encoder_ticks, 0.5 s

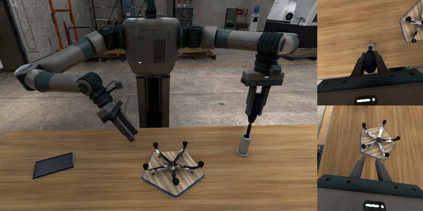R joints 68 46 -76 117 -99 61 -18, 556 -76 133, 11 56 -82, 99 -10 6, 40. L joints 85 66 -77 112 -90 98 -135, 536 404 217, 0 0 -100, 0 -100 0, 31. Torso joints 689. Camera 1173 22 586, -89 1 -46, 2 100 -1
2817,2566,1183,3376,926,2741,1844,40,3010,2798,1167,3318,1028,3161,518,31,689

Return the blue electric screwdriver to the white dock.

2906,2656,1139,3456,957,2976,1830,40,2942,2803,1143,3325,970,3089,517,15,689
